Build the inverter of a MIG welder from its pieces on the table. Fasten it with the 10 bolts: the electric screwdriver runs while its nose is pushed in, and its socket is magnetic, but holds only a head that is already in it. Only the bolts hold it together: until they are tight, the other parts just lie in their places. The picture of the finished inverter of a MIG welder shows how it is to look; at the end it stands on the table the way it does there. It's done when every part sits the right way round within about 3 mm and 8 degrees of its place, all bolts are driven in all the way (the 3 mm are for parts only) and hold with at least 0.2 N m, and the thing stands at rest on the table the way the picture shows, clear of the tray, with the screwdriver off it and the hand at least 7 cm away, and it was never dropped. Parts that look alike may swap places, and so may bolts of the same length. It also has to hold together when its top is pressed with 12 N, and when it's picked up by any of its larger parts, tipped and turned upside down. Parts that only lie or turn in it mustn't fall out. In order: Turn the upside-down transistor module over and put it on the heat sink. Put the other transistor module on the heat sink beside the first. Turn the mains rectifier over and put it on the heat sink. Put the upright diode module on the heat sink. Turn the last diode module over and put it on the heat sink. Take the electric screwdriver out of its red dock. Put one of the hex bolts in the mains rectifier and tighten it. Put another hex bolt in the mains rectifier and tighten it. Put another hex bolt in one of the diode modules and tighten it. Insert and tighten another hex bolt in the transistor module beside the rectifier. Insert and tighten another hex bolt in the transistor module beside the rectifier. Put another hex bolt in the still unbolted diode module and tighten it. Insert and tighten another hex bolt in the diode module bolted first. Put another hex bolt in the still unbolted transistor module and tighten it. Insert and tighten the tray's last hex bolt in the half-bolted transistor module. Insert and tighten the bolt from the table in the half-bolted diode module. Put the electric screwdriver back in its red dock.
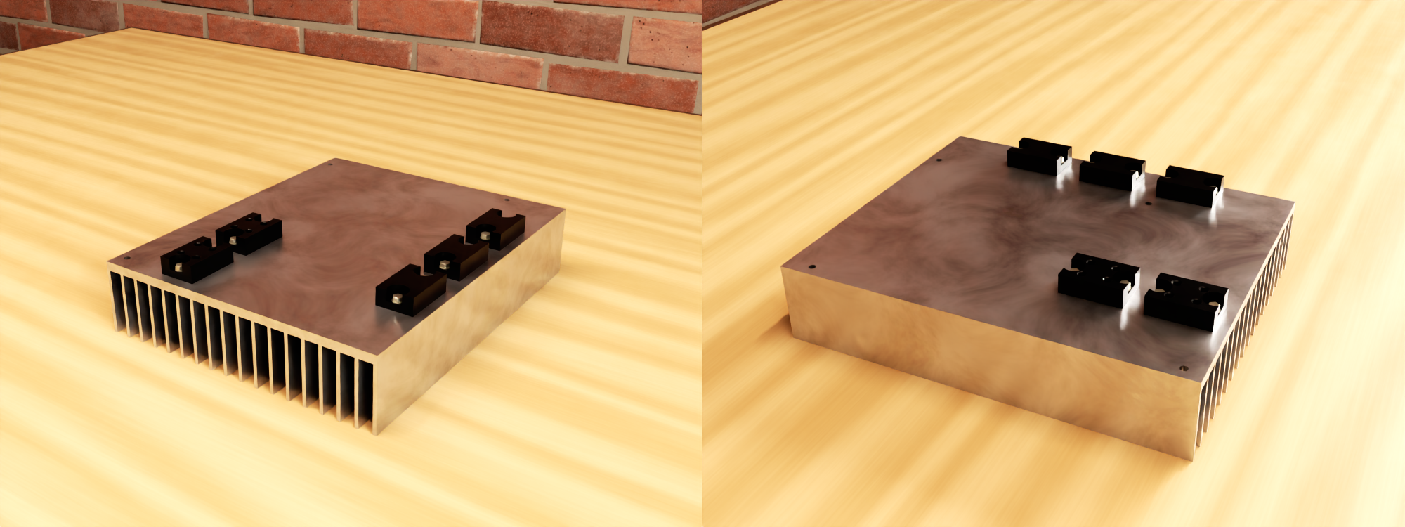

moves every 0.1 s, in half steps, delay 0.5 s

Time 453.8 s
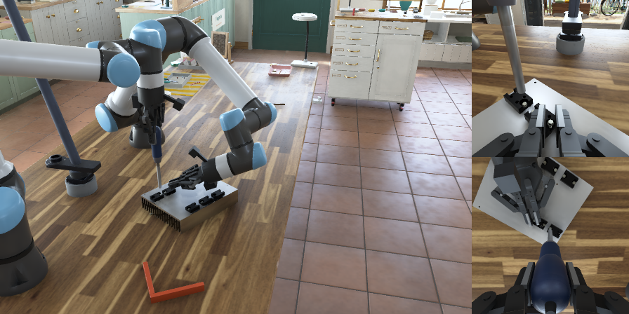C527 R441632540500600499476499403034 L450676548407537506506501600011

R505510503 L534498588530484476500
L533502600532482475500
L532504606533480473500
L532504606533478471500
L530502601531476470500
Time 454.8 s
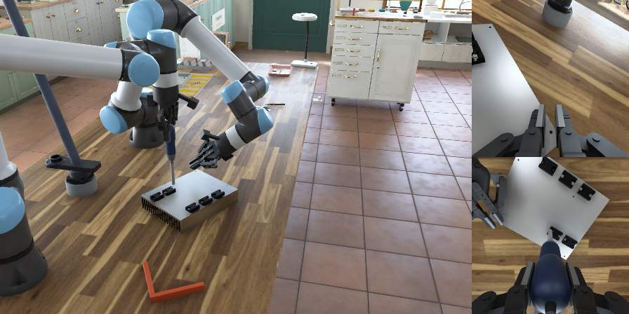C527 R450634548500600500476500403034 L465674579420560504480466592011

R502498500 L536502603525468471500
L535500600523466472500
L535498600521466472500
L536500603521466472500
L536504603518464473500
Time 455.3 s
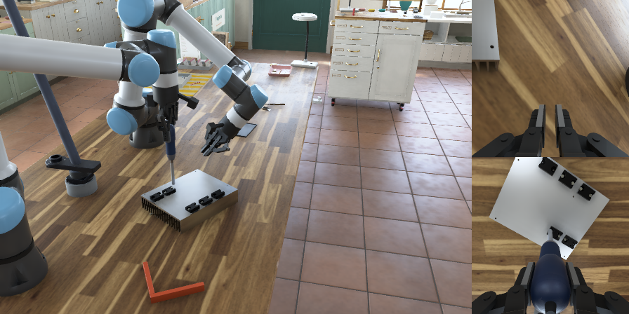C527 R450634548500600500476500403034 L474676607436577503447453571011

L532510604516462473500
L529510607514462472500
L531508607514462474500
L532506606512460474500
L532510604510460474500
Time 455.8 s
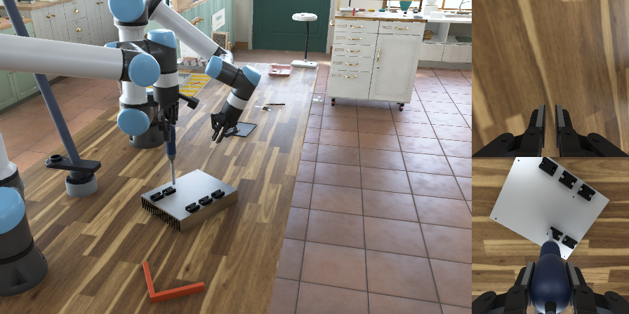C527 R450634548500600499476500403034 L484676635457590501417460539011

L530510601508462473500
L528510594505464477500
L525510581502468480500
L522512565502476484500
L515512542503486488500
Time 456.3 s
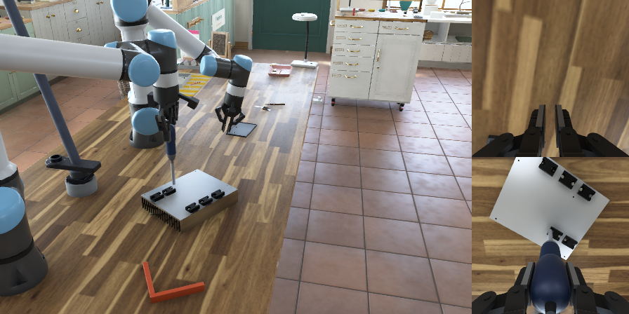C527 R450634548500600499476500403034 L493678663479598500402479501011

L508512518503494495500
L505510505
L504504501500500498500
hold
L500500500
